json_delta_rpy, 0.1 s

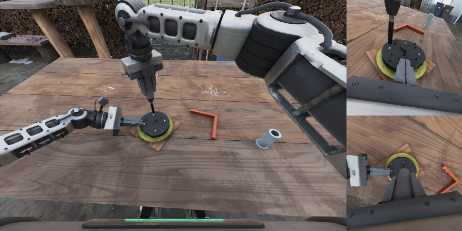R 464 90 181, 0 -1 -100, 58 -81 1, 31. L 408 144 52, 16 -92 -35, -99 -17 0, 0. Base. Head 0 50. Camera 116 0 448, 64 0 -77, 0 -100 0

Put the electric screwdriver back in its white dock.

{"right": {"position": {"x": -2.2, "y": -7.7, "z": 10.3}, "rotation": {"roll": 0.0, "pitch": 0.0, "yaw": -0.3}, "grip": 0.19}, "left": {"grip": 0.05}}
